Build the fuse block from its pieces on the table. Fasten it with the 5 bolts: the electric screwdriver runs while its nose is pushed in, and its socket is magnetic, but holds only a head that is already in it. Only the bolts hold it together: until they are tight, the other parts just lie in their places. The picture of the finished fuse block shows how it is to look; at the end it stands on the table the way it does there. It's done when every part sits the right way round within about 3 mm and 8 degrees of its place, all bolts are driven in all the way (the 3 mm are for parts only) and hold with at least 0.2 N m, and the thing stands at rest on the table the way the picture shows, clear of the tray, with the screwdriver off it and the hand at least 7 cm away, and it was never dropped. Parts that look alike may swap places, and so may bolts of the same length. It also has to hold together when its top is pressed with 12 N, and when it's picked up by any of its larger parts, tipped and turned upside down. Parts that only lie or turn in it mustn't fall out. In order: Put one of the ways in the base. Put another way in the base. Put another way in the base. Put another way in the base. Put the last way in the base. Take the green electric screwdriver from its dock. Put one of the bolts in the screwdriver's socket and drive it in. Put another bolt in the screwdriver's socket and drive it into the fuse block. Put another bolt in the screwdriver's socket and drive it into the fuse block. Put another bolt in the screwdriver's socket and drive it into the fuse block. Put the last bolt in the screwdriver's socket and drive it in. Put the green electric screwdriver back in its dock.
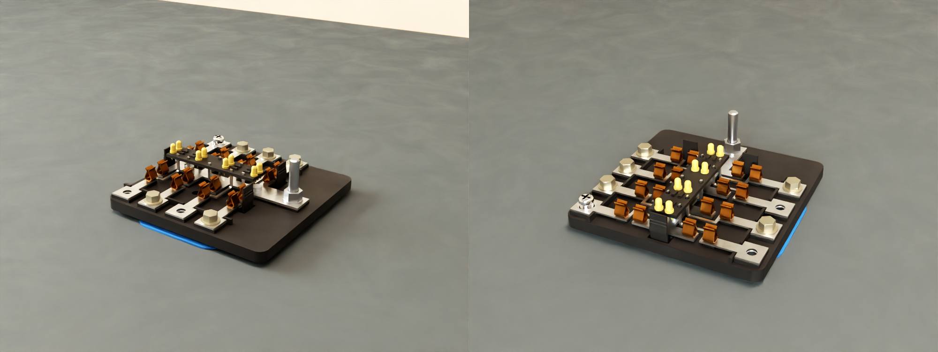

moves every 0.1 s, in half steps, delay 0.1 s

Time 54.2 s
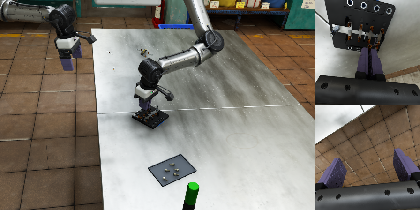C535 R437658532515599499488501401094e353615561 L508700528492599507441501419004e573647578

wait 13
L497502500
L482516512499498502500
L468532521499494502500
L468538521
L480534511
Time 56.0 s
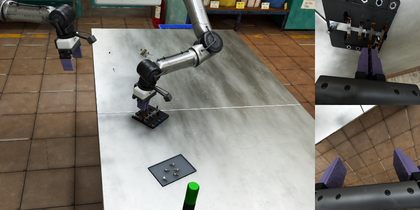C535 R437658533515599499488501401094e353615561 L504704531491599507443501418004e570650580

L495526504
L500518500
L500510500
hold
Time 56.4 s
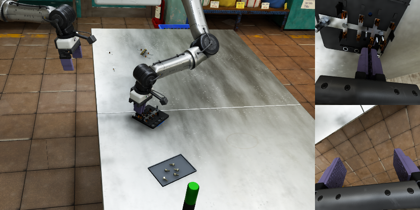C535 R437658532515599499488501401094e353615561 L503709532491599507443500418004e569651581

hold
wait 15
R500502500 L500502500
R500504500 L500504500e499510504
R500506500 L500506500
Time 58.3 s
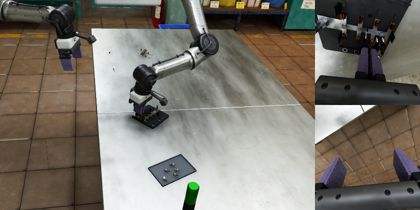C535 R437658532515599499488501401094e353616561 L503709531491599507443500418004e569652581

hold
hold
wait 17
L500502500500498500514
L500502500500498500505
